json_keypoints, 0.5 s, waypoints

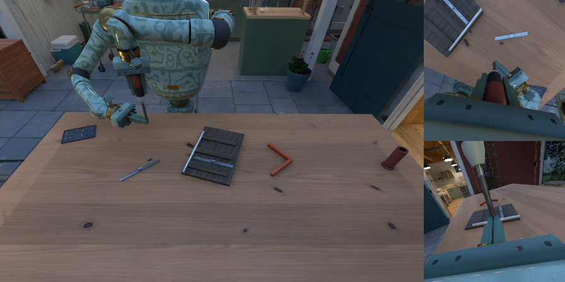R 445 -74 154, 27 96 -10, 96 -27 0, 1. L 449 -64 298, 0 0 -100, 28 -96 0, 32. Base. Camera 1119 200 690, -72 0 -69, 0 100 1
{"right": {"points": [412.5, -188.6, 165.7, 434.7, -70.8, 154.3, 455.0, -76.5, 154.2]}, "left": {"points": [448.5, -63.5, 417.7, 455.8, -88.5, 297.7, 441.3, -39.0, 297.6]}, "base": [0.0, 0.0, 0.000]}

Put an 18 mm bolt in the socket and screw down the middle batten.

{"right": {"points": [412.6, -187.9, 165.5, 435.3, -70.2, 154.1, 454.6, -75.6, 154.0]}, "left": {"points": [449.6, -63.0, 418.3, 451.8, -84.1, 298.4, 447.0, -42.8, 298.3]}, "base": [0.0, -0.4, 0.000]}
